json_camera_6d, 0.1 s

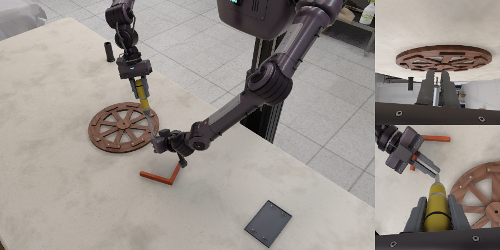R -170 -114 1168, 20 91 36, -96 12 24, 29. L -124 57 1224, -54 -4 84, -79 37 -49, 9. Base. Camera 1739, -1 -71 -70
{"right": {"position": [-0.170, -0.114, 1.168], "rotation": [-0.176, 0.395, -0.902, -0.963, 0.121, 0.241], "gripper": 0.029}, "left": {"position": [-0.124, 0.057, 1.224], "rotation": [0.294, 0.928, 0.229, -0.788, 0.371, -0.492], "gripper": 0.009}, "base": [0.000, 0.000, 0.000]}

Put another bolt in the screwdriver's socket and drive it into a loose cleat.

{"right": {"position": [-0.181, -0.123, 1.166], "rotation": [-0.214, 0.407, -0.888, -0.957, 0.094, 0.273], "gripper": 0.000}, "left": {"position": [-0.114, 0.061, 1.214], "rotation": [0.331, 0.913, 0.239, -0.776, 0.407, -0.482], "gripper": 0.010}, "base": [0.000, 0.000, 0.000]}
